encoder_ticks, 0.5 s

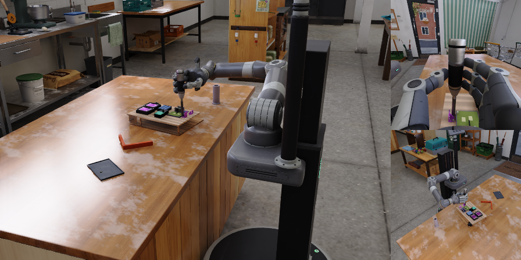R joints 92 79 79 80 -27 114 -46, 504 -248 216, 19 98 -3, 98 -19 -1, 28, tips 0 -27 175, 30 24 178, 0 24 178, -30 24 177. Torso joints 587. Base. Camera -206 1396 751, 34 -86 -39, -93 -36 -2
3097,2950,2943,2953,1739,3350,1522,28,0,-27,175,30,24,178,0,24,178,-30,24,177,587,0,0,2048

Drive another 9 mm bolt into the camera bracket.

3097,2952,2941,2954,1739,3348,1521,13,0,1,163,30,7,172,0,11,174,-30,6,170,587,0,0,2048
